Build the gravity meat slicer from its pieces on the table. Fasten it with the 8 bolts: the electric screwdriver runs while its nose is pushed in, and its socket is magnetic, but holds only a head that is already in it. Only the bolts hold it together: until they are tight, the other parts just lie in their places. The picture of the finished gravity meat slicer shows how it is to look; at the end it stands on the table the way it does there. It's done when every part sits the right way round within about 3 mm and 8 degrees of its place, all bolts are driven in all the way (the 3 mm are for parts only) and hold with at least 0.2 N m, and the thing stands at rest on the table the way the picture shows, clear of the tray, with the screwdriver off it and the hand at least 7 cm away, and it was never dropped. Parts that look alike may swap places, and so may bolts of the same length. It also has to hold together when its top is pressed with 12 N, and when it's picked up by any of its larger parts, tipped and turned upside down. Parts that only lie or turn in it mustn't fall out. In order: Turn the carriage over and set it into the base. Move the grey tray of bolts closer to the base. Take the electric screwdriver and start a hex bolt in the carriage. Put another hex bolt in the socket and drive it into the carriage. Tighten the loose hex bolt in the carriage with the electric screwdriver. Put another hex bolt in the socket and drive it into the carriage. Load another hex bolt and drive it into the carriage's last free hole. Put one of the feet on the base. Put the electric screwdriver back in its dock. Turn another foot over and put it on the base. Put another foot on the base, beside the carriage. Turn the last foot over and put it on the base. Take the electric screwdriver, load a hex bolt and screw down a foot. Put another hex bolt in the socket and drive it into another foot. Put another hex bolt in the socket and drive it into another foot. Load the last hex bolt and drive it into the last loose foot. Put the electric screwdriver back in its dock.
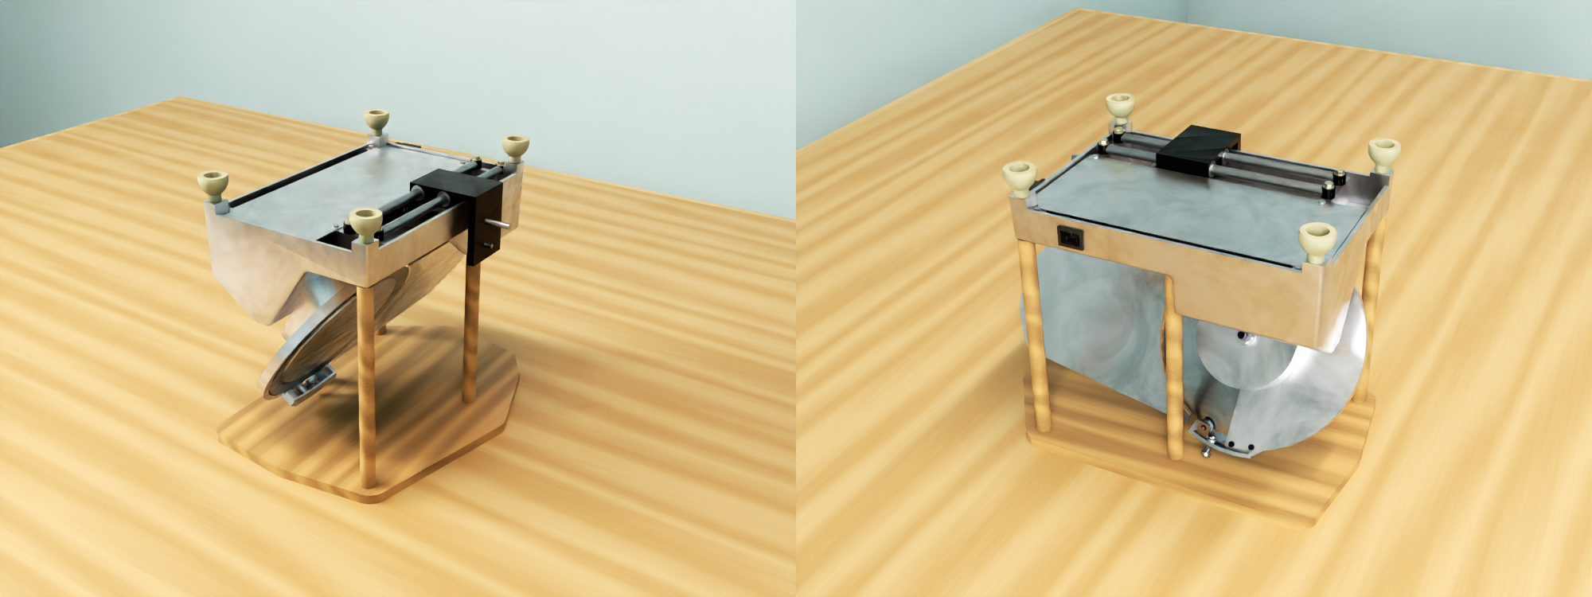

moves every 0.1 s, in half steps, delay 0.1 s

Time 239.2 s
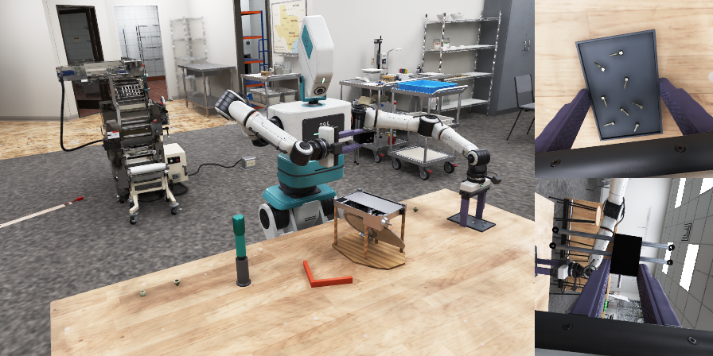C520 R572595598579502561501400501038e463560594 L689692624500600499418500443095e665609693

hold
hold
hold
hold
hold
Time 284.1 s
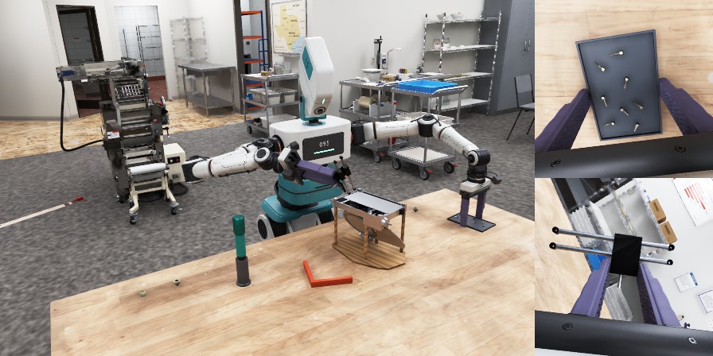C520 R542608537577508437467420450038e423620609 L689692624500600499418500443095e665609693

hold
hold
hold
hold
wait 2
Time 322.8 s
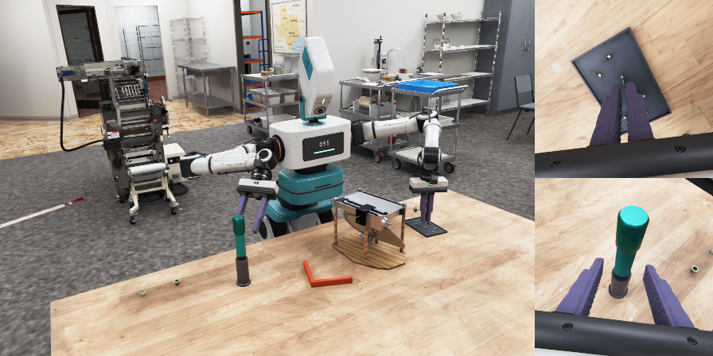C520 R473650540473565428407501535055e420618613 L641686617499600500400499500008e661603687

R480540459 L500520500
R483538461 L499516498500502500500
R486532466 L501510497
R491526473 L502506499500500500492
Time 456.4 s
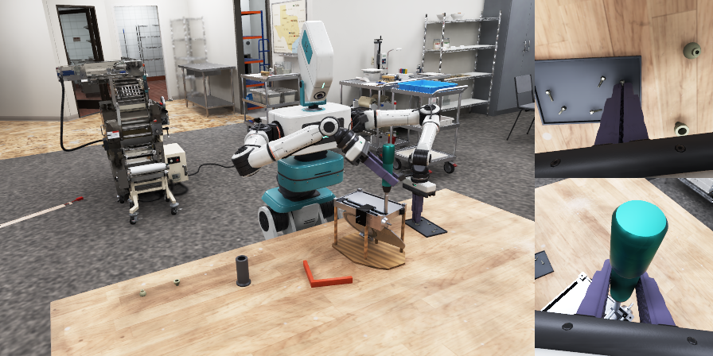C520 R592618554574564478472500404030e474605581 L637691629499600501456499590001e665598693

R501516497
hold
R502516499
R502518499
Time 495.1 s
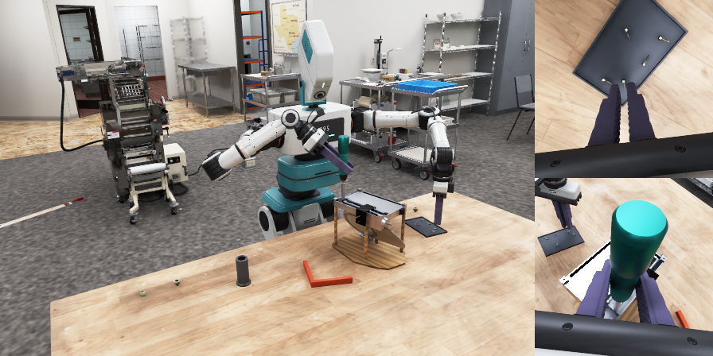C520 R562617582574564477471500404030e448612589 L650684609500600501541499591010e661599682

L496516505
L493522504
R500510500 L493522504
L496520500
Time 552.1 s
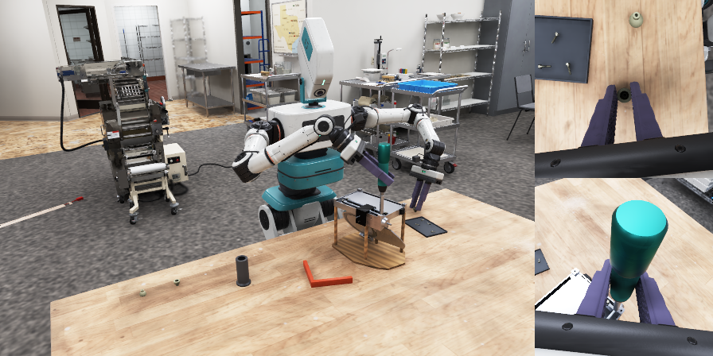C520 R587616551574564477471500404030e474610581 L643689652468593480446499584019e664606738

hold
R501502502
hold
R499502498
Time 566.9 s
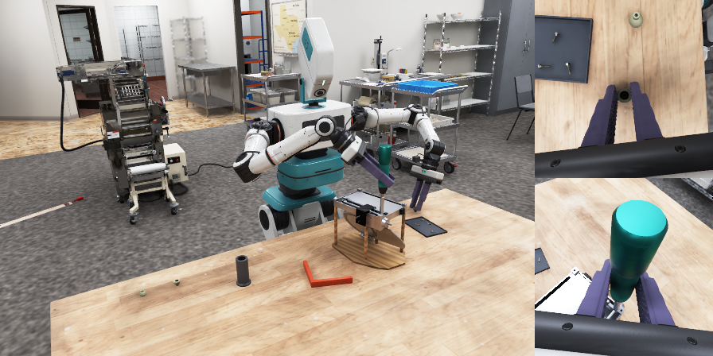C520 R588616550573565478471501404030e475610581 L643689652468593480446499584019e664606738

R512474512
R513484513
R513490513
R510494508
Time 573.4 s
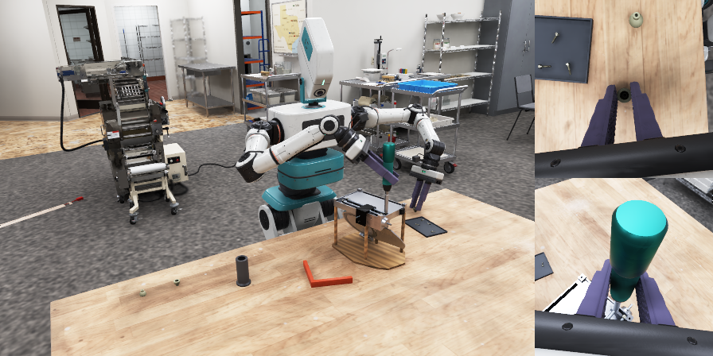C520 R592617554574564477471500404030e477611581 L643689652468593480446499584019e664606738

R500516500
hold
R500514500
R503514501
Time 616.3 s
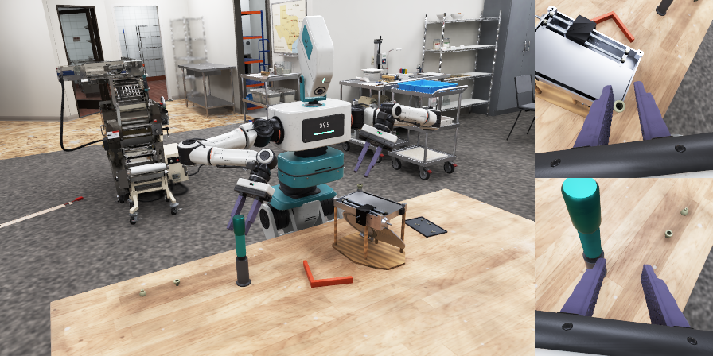C520 R463656552462575446419501558050e420605613 L574629603448571453415460533029e661599681

R427528511523498484500 L505478490507466580500
R422524484522498482500 L506474491510472583500
R420520464521498485500 L506472491513478583500
R419520456521498485500 L508476490513484579500
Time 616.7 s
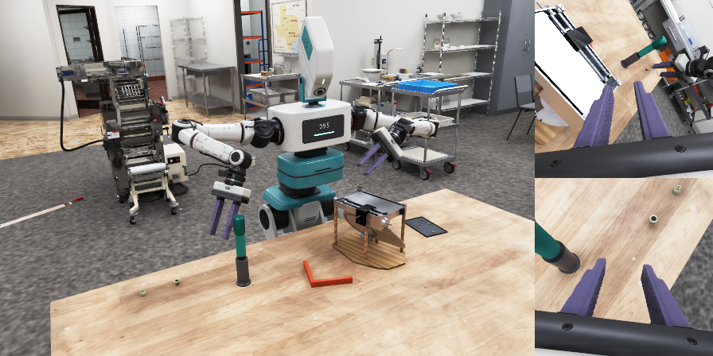C520 R447661552472587459418500557050e412589630 L575623602428535440449415511029e666613700

R418524454521498485500 L509478492512490570500
R418522454519498486497 L508482493508496556500
R418520454516498488507 L504488495507498538500
R415518453511498491490 L502494496504500521500
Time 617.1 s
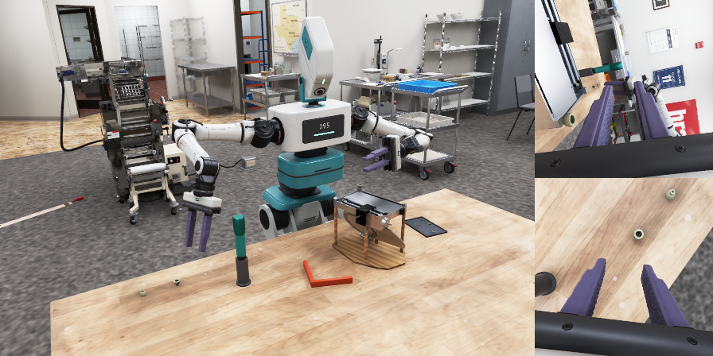C520 R429666542483595473417501556050e412589630 L577619600422504437494400501029e663628708

R412514451507500496491 L500496500
R411514449503500498480 L498498501499500503500
R409516450501500502500
R413520452499500503487
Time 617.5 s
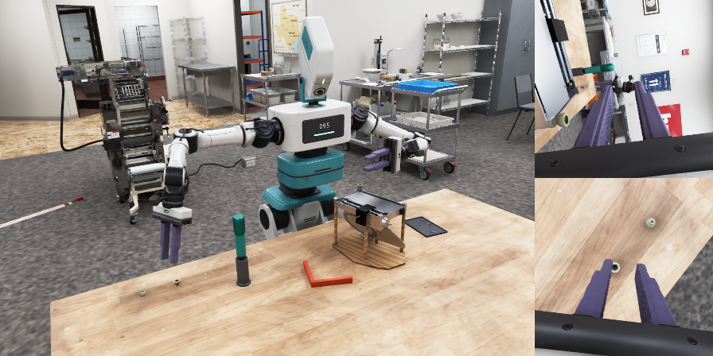C520 R409669531487597479417502556027e415596622 L577618600423499437501400500029e661632709

R423524458e529538452
R440530466498500504497
R458534474
R475534485
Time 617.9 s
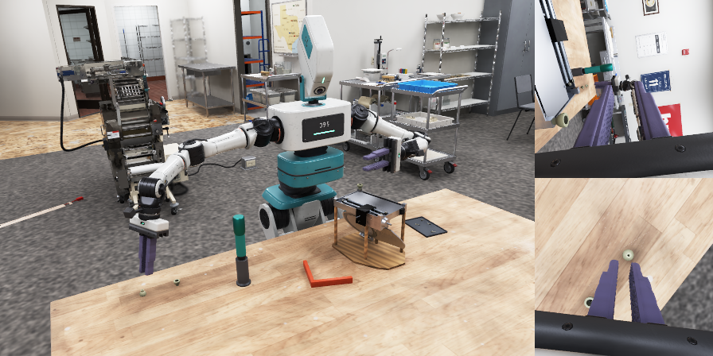C520 R394675523487597478417501556016e421605612 L577618600422499437501400501029e661632709

R488524491
R495512496
R499506498501500502500
R500502500
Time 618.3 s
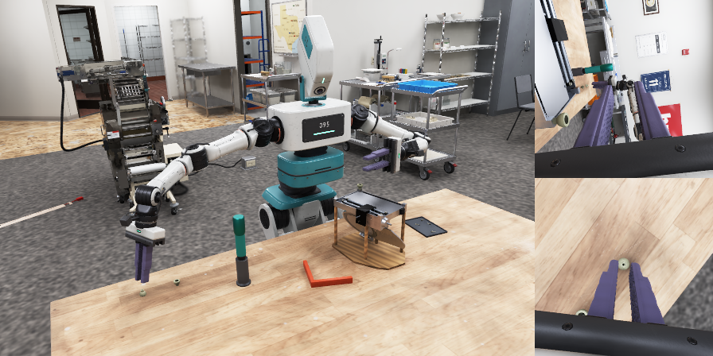C520 R392680522486597478417501556016e425608608 L577618600422499437501400500029e661632709

hold
hold
hold
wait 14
R499508498
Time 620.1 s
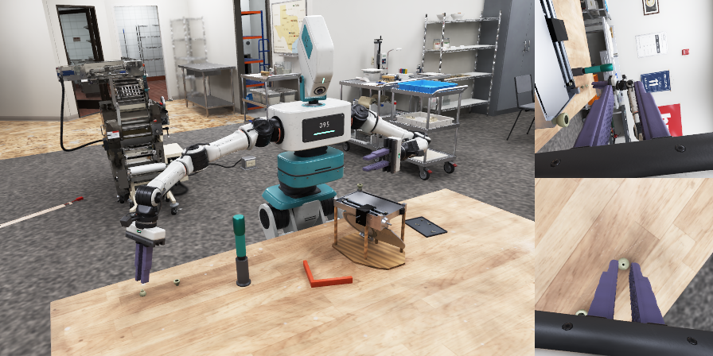C520 R392680522486597479417500556016e425609607 L577618600422499437501400500029e661632709

R498516497
R497522495
R494526494
R497524495
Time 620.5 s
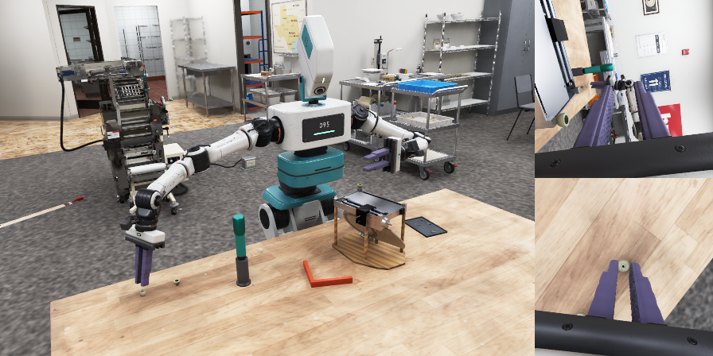C520 R391683521486597479417500556016e427610606 L577618600422499437501400500029e661632709

R498520497
R497514499
R500508500
hold
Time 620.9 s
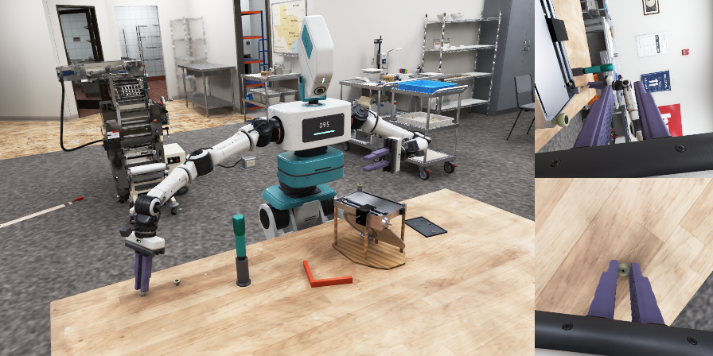C520 R391687520486597479417500556016e429612604 L577618600422499437501400500029e661632709

hold
R498500501
R500500500500500500484
R500500500
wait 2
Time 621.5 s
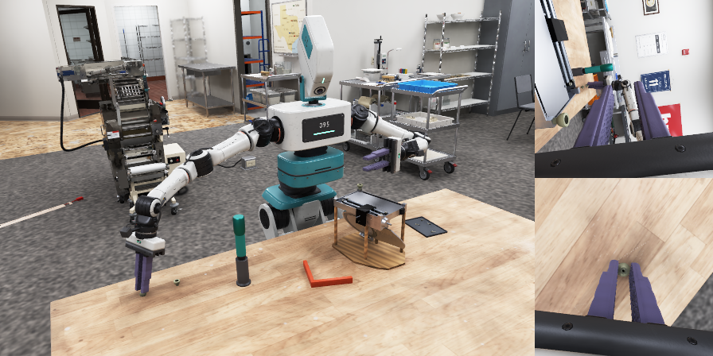C520 R391688520486597479417500556010e429612604 L577618600422499437501400500029e661632709

hold
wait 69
R500498500 L503500498
R500490500 L510494497
R500478500 L522488494
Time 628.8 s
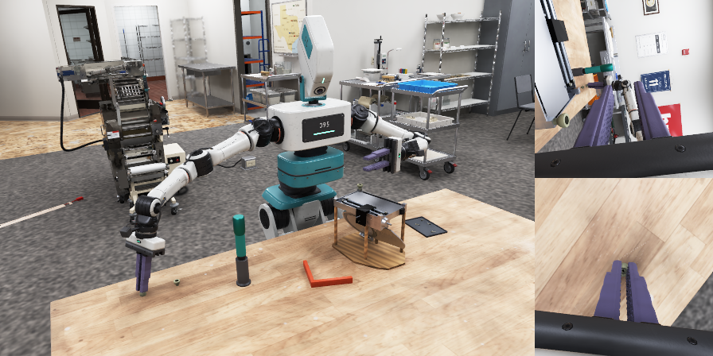C520 R391687520486597479417500556008e429612604 L578618600422499437501400500029e661632709

R504462500499500498500 L541478487
R517450497500498496500 L554472481
R536448494502496492500 L559468481
R559450492504494488500 L553470484
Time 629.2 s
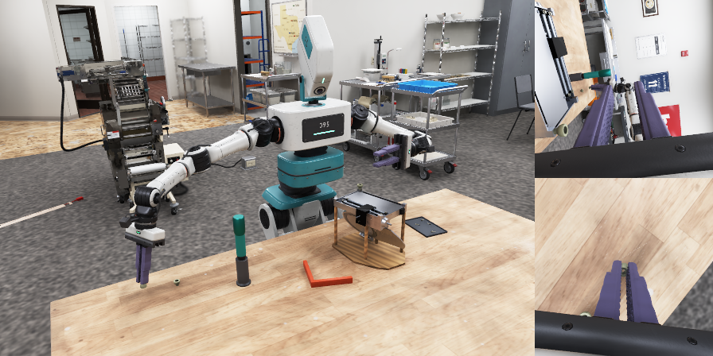C520 R394678520488597478417502555008e427609605 L587613597422499437501400500029e661631709

R580454489504492484500 L538478489
R597458486504490479500 L524484493
R604462486504490479500
R604462486504490479500 L502500499500500500500
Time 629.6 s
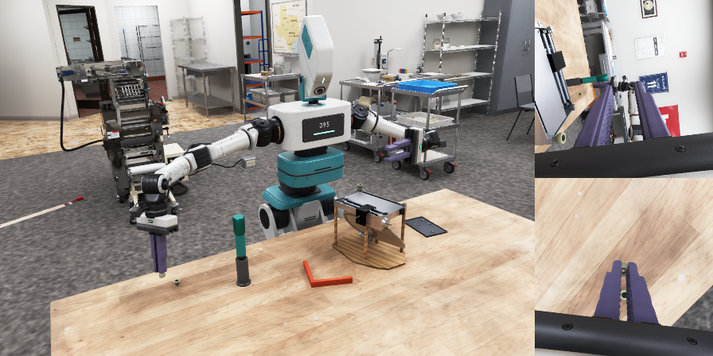C520 R412668517502598481414512550008e428607604 L595609594422499437501400500029e662629707

R603460489503490477500
R601460490503488477500 L500500500
R600460488503488477500
R600458488503490477500
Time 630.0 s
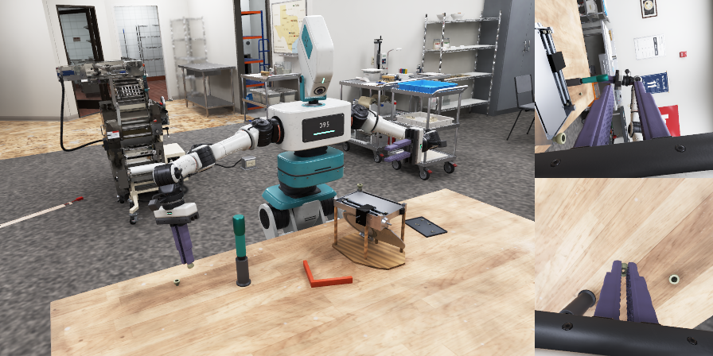C520 R434659515519597483413525543008e432606600 L594609594422499437501400500029e662628707

R601460490501490478500
R601462490501490478500
R600460491501490478500
R600458491500490477500
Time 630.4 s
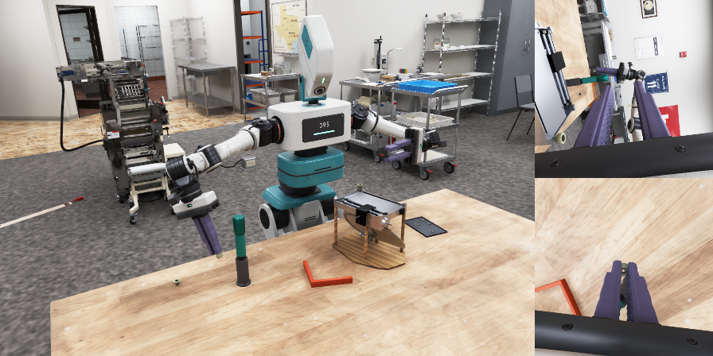C520 R454652513534593486415536538008e438606595 L594609594422499437501400500029e662628707

R600458491500490477500
R600458495498492478500
R598462508498492478500
R593468523498490478500 L500500500
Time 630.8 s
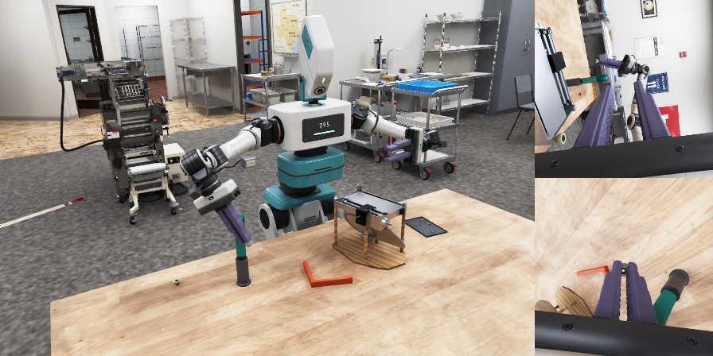C520 R479641511551585489421552531008e444605591 L595609594422499437501400500029e662628707

R588472540498490478500
R582474553498492478500
R581474563499492475500
R581474568499490475500
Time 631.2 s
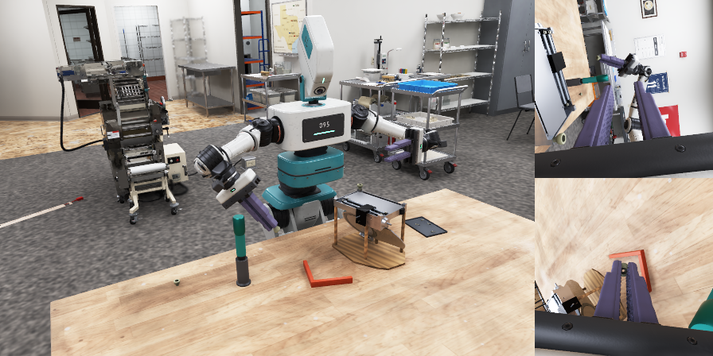C520 R498635521565575491428565525008e439610595 L595609594422499437501400500029e662628707

R580474566497490476500
R579474564497492476500
R578474567497492476500
R578474567497492476500
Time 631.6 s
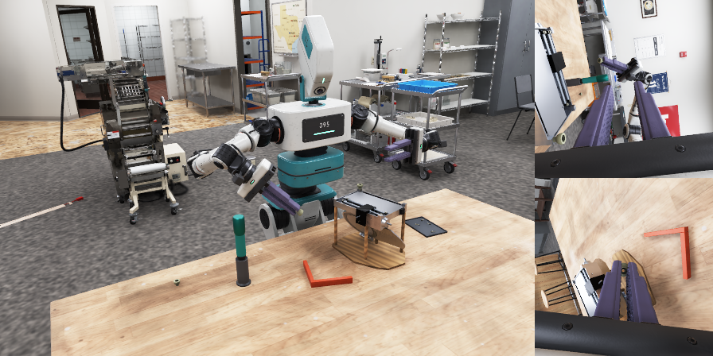C520 R514630533576564494438576520008e432613602 L595609594422499437501400500029e662629707

R580474566497492476500
R580474566495492477500
R580474566495494477500
R580474566495494477500
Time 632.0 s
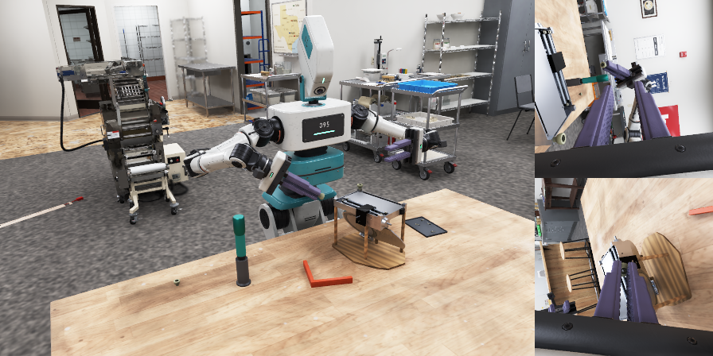C520 R531624548587550497451586514008e427613606 L595609594422499437501400500029e662629707

R581472563495494477500e499506503
R582472562495494477500
R582472562494494475500
R582474562494496475500
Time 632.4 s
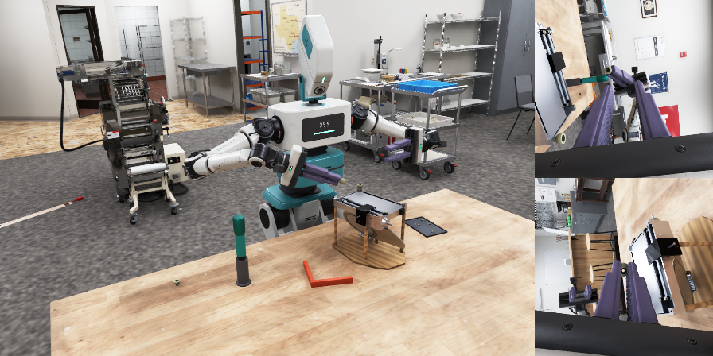C520 R549618563594535499466593509008e427615607 L595609594422499437501400500029e662628707

R580474562495496477500
R579476560495496477500
R577478561493498476500
R575478562493498476500
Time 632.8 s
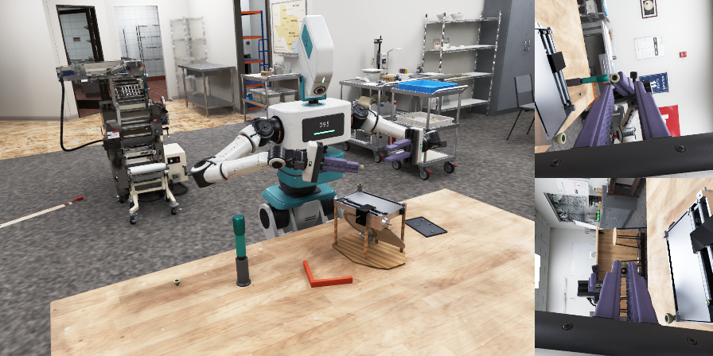C520 R569612578599515502485599504008e433622603 L595609594422499437501400500029e662628707

R568478557495498480500
R557482547497498483500
R540488532497498488500
R525492518498498492500
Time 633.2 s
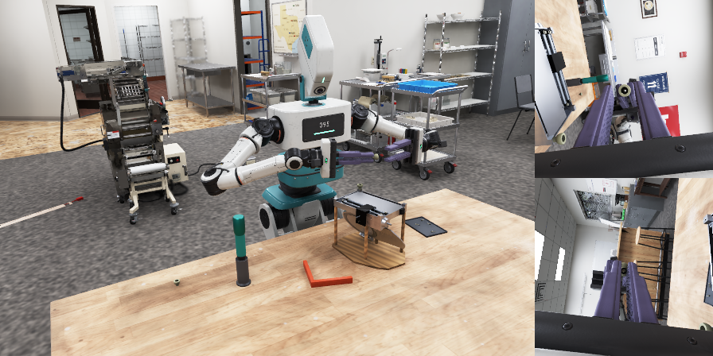C520 R581608589600502503498600500008e443628598 L595609594422499437501400500029e662628707

hold
hold
hold
hold
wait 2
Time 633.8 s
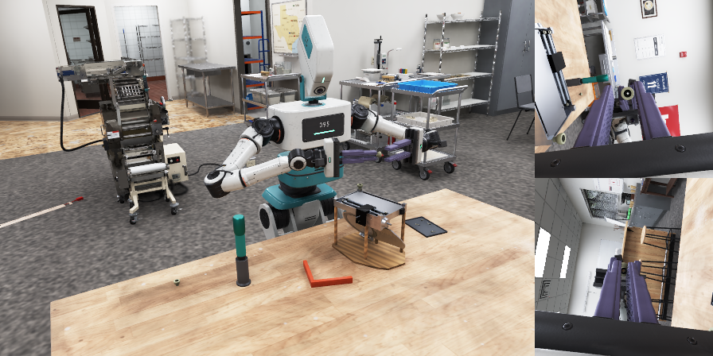C520 R584607591600498504502600499008e446630597 L595609594422499437501400500029e662628707

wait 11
L495500499
L485498495
L477496493
L473496491
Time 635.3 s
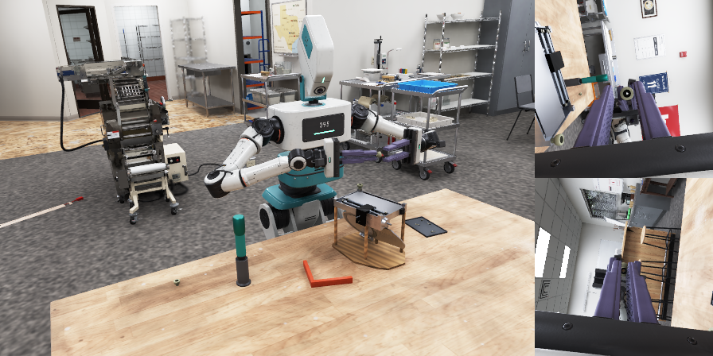C520 R584607591600499504501600499008e446630597 L592609594422499437501400500029e662628706

L474496492
L480498494
L488498496
hold
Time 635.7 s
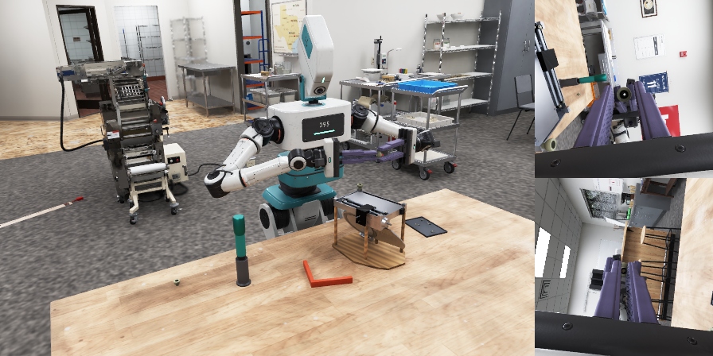C520 R584607591600499504502600499008e446630597 L587608592422499437501400500029e662628703

hold
L500502500500500500471
hold
L500500500
hold
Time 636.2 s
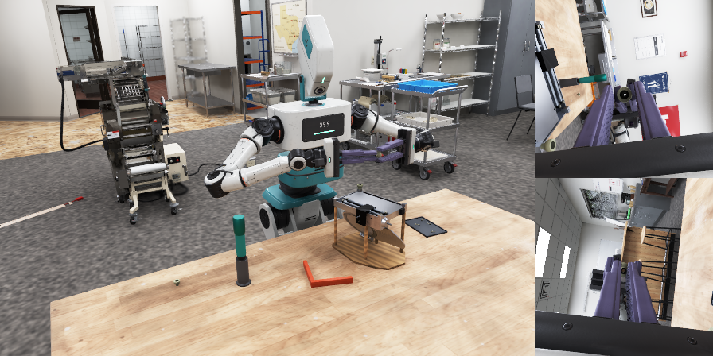C520 R584607591600499504502600499008e446630597 L587608592422499437501400500029e662628703

hold
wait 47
R500500500500500500514
R500500500500500500508
hold
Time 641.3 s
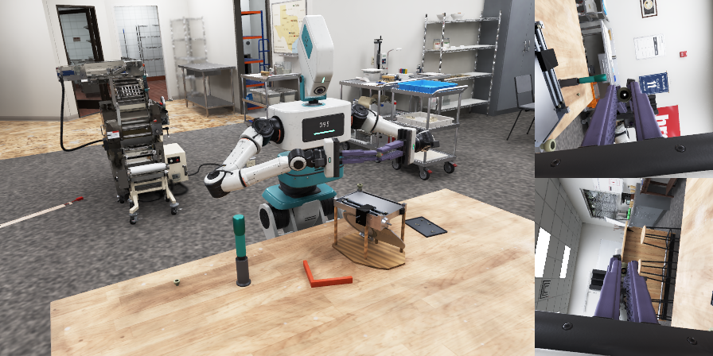C520 R584607591600499504502600499008e446630597 L587608592422499437501400500019e662628703

hold
hold
hold
hold
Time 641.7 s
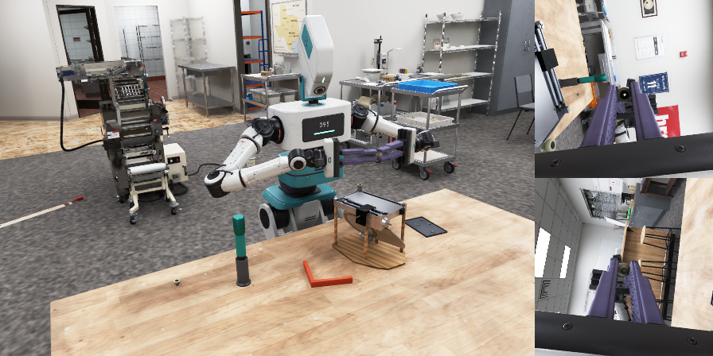C520 R584607591600499504502600499016e446630597 L587608592422499437501400500019e662628703

hold
R498500501 L503500501
R492500498 L508500502
R481500493501500502500 L516502504501500497500
R465496489504500507500 L524506504501500490500
R446494484510502513500 L529510498499498479500
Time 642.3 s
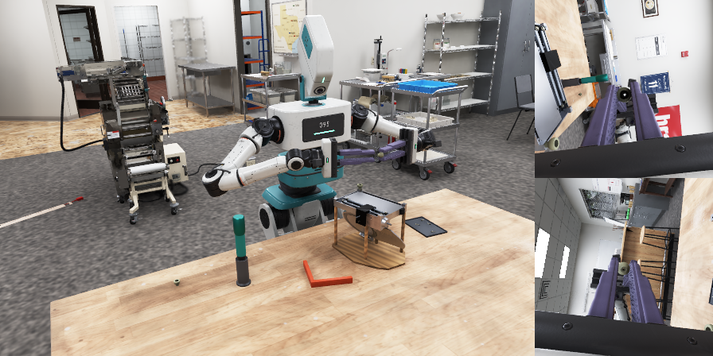C520 R581607590600500503500600500016e444629598 L590608592422501437499400500019e662628704

R429492475519502524500 L526522489499498461500
R419490470526502536500 L524534481502500442500
R411486465531506544500 L522544470502502426500
R405484464536510548500 L519548463503506416500
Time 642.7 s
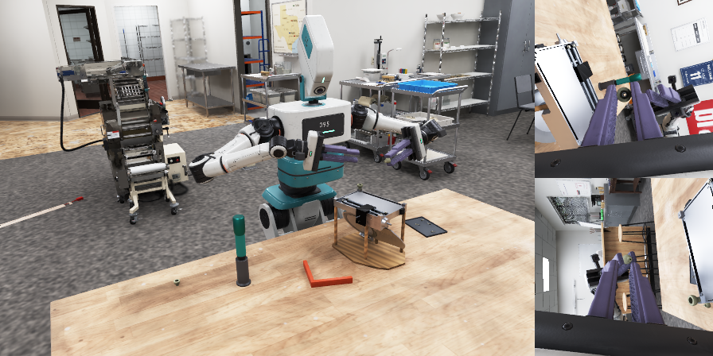C520 R568605585599516503484598513016e432618602 L595613590426522437472404500019e665619702

R402486461537514550500 L518548461507510411500
R400490462536518551500 L521548461510514412500
R398498464532522553500 L525548464511518414500
R397510465532524553500 L527544467514522419500
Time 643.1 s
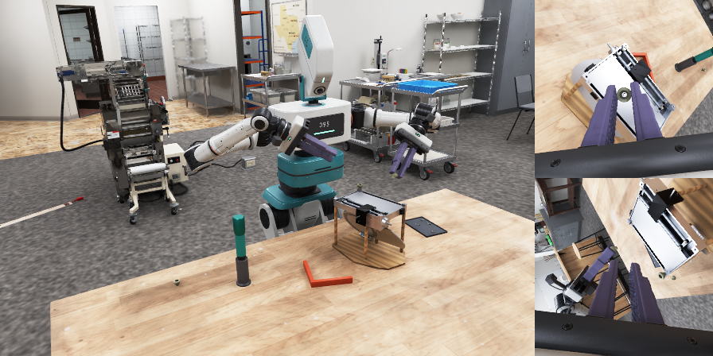C520 R547602577587550502454579541016e429606603 L599624582450566444420440502019e662603684

R399528465529528552500 L524538474516522427500
R400540462525532553500 L520534479516520441500
R398544464522534552500 L512528486513514459500
R397544465521534553500 L506522491507508477500
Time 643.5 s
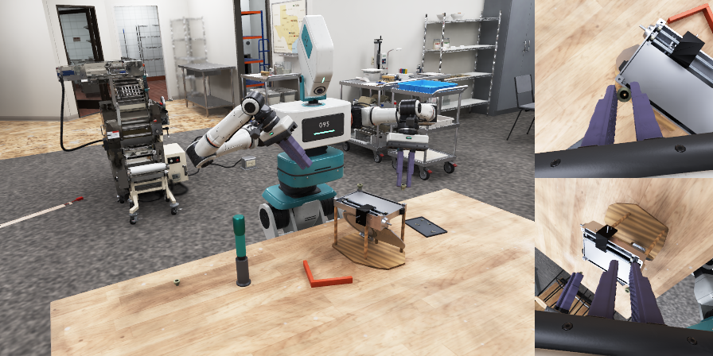C520 R525607569562578501441546566016e433602599 L605632576485590459401490513019e651590666

R395542466516536553500e511478491 L501514497504504491500
R399538468511538552500e503470498 L498508501e499502498
R410534471507534547500e496464505
R420530472504530542500e495460508 L498504501
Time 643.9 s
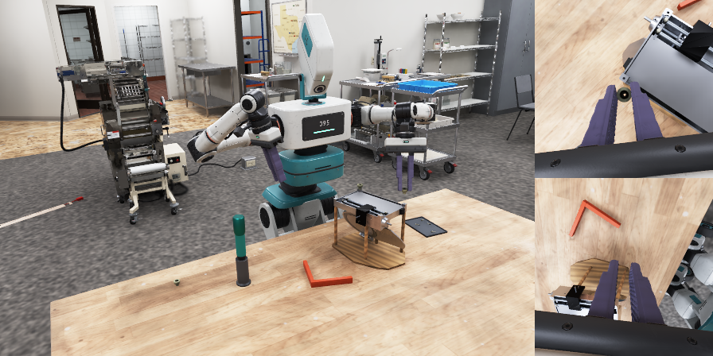C520 R502616562529596500450515585016e434597598 L606635575494593463401500517019e648588662

R422528472501530539500e492450514
R416530474499532540500e492454517
R406528473498534543500e495456515
R402532470494536544500e497466511
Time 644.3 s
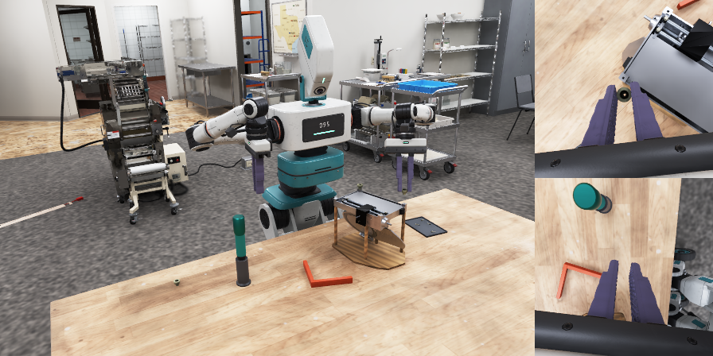C520 R482623555495600499472500596016e433588600 L606636575493593463401499517019e648589662

R400540467491534543504e500482507
R406546468491526536500 L500500500
R414550470494518525500
R422562475497510514500
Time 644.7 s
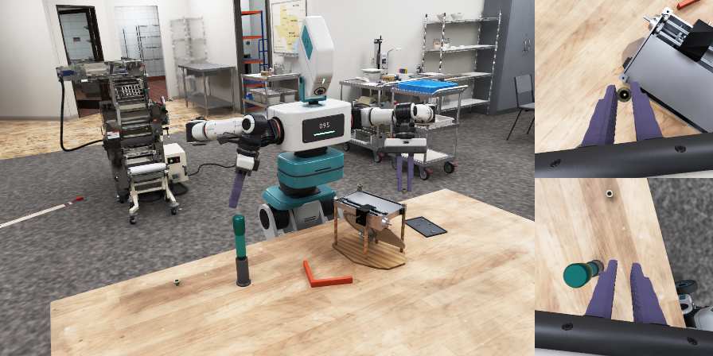C520 R461632548467594498494500600020e432584602 L606636575493593463401499517019e647590662

R427572476497504507500
R429574475
R430570473498500501504
R431568472
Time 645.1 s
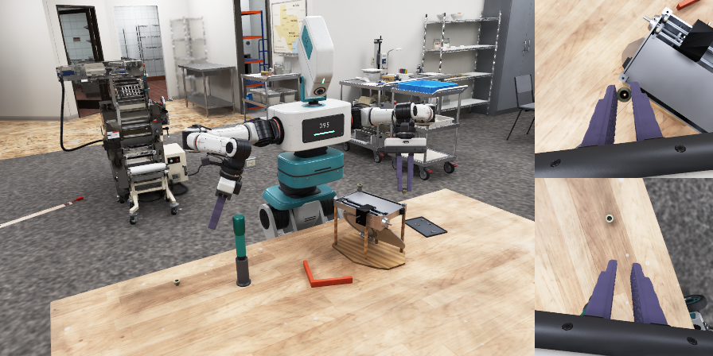C520 R444648543462593498498501600024e427590605 L606635575493593463401499517019e647590662

R432566473
R431568472500498500500e494508506
R433568471500498500504
R438566475
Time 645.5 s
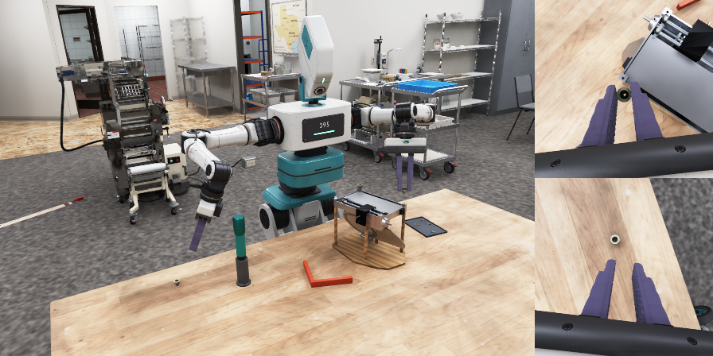C520 R429662536462593499497501600028e425594607 L606635575493593463401499517019e647589662

R444564480
R457558484
R472552489
R485538495
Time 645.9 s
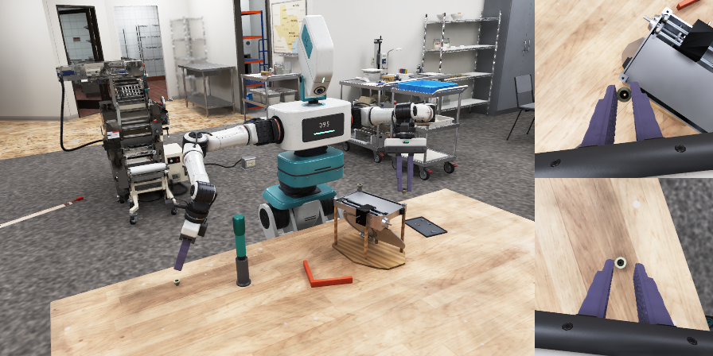C520 R417676533462592499497500600028e427596605 L606636575493593463401499517019e647589662

R493522497
R499508498
hold
R500500500
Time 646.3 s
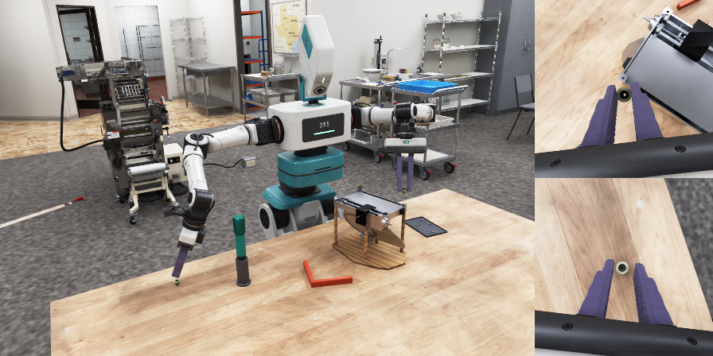C520 R416680532462592498497501600028e427597604 L606636575493593463401499517019e647589662

hold
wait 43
R499506498 L499502494
R497514499 L499506487
R495524499 L498512478
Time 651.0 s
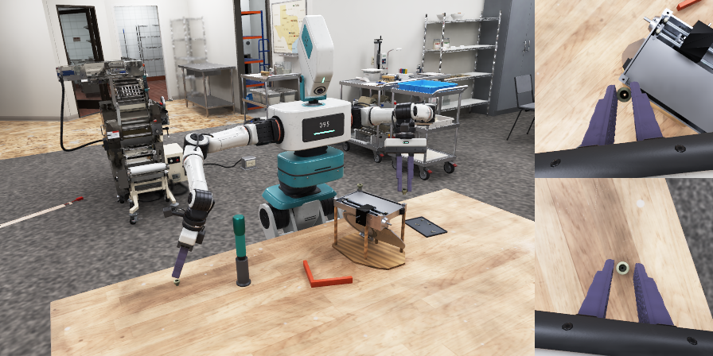C520 R416681532462592498497501600028e427597604 L606636574493593463401499517019e647589662

R495528499 L497514472498500501500
R495524499 L496514474
R496520500 L498512485
R497514499 L499512494
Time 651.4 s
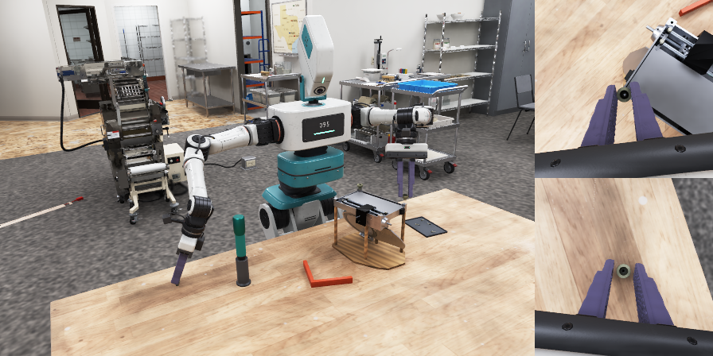C520 R414687532462592498497501600028e429598603 L605639569493593463401499517019e644591659

R497510499499500498472 L501512497
R499506498 L499510498
L498508501500500500515
L498504501500500500510
